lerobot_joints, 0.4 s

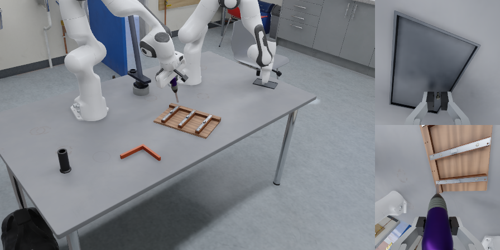R joints 26 -12 21 153 43 35 4, 339 -31 213, -11 35 -93, 12 -92 -36, 35. L joints -19 29 -21 138 34 18 -29, 397 700 24, 0 0 -100, 65 -76 0, 10. Camera 1582 -1088 986, -61 58 -54, 67 74 4
{"right_j1.pos": 26.4, "right_j2.pos": -11.9, "right_j3.pos": 20.7, "right_j4.pos": 152.9, "right_j5.pos": 42.8, "right_j6.pos": 35.2, "right_j7.pos": 3.9, "right_grip.pos": 44, "left_j1.pos": -18.5, "left_j2.pos": 28.7, "left_j3.pos": -21.2, "left_j4.pos": 137.6, "left_j5.pos": 33.9, "left_j6.pos": 18.1, "left_j7.pos": -29.4, "left_grip.pos": 12}

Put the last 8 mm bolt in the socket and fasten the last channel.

{"right_j1.pos": 26.4, "right_j2.pos": -12.0, "right_j3.pos": 20.6, "right_j4.pos": 152.9, "right_j5.pos": 42.7, "right_j6.pos": 35.3, "right_j7.pos": 3.9, "right_grip.pos": 0, "left_j1.pos": -19.8, "left_j2.pos": 30.3, "left_j3.pos": -19.6, "left_j4.pos": 136.9, "left_j5.pos": 35.2, "left_j6.pos": 17.1, "left_j7.pos": -30.5, "left_grip.pos": 8}
